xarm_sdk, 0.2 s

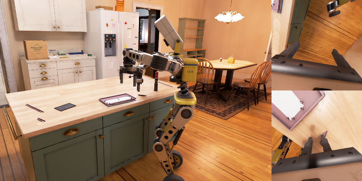R 371 -238 70, 0 1 -100, 30 -95 0, 30. L 370 300 282, 0 0 -100, -86 50 0, 110. Base. Camera 125 1529 620, 15 -94 -30, -99 -16 2
right.set_servo_cartesian([371.1, -237.8, 70.4, -179.7, -0.2, 17.5])
right.set_gripper_position(230)
left.set_servo_cartesian([370.3, 300.0, 281.8, 180.0, 0.2, -120.2])
left.set_gripper_position(850)
base.move(0.0, 0.0, 0.0)

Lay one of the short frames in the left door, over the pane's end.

right.set_servo_cartesian([348.6, -260.6, 71.6, -179.8, 0.0, 0.6])
left.set_servo_cartesian([370.5, 300.0, 282.1, 179.9, 0.3, -120.2])
